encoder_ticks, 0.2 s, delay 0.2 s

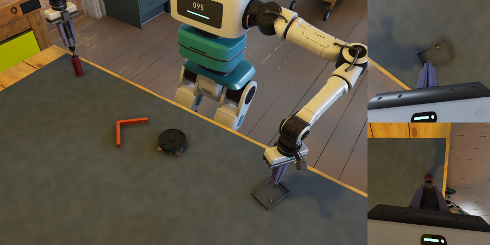R joints 100 90 -96 91 -90 94 97, 368 -566 181, 0 0 -100, -100 10 0, 32. L joints 49 85 -68 97 -96 71 69, 371 507 36, 0 0 -100, 83 -56 0, 2. Torso joints 353. Base. Camera 1030 609 930, -55 -42 -72, -61 79 0
3189,3076,954,3086,1026,3119,3146,32,2604,3016,1271,3154,956,2858,2829,2,353,0,0,2048

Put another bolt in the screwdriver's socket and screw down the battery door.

3256,3038,1064,3071,1036,3295,3149,0,2608,3060,1292,3218,1053,2833,2678,0,353,0,0,2048
